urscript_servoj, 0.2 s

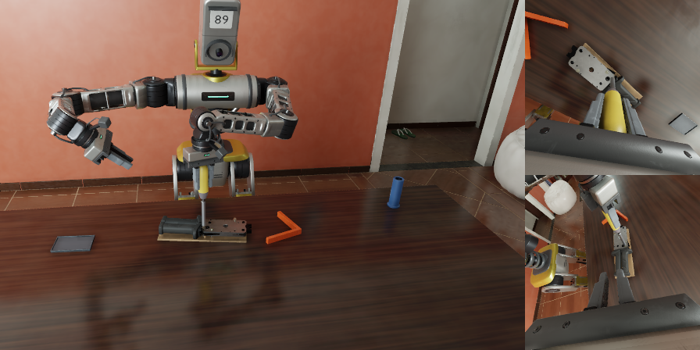R joints 86 71 -78 83 136 -93 -65, 425 -303 272, -12 74 -66, 97 -4 -23, 16. L joints 84 -5 -75 70 79 -102 92, 445 -86 198, -1 -1 -100, 33 -95 0, 31. Torso joints 381. Base. Camera 1651 -191 823, -87 21 -44, 21 98 5
servoj([1.5006, 1.2336, -1.3584, 1.4478, 2.3769, -1.6276, -1.1264]) # right
rq_move(219) # right
servoj([1.4666, -0.0823, -1.3124, 1.2224, 1.3812, -1.7799, 1.6040]) # left
rq_move(184) # left
set_torso([0.381])
set_base([0.000, 0.000, 0.0000])

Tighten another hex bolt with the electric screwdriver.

servoj([1.5005, 1.2345, -1.3583, 1.4492, 2.3767, -1.6271, -1.1266]) # right
servoj([1.4642, -0.0780, -1.3087, 1.2207, 1.3854, -1.7801, 1.5994]) # left
rq_move(206) # left
set_base([0.000, 0.000, 0.0001])
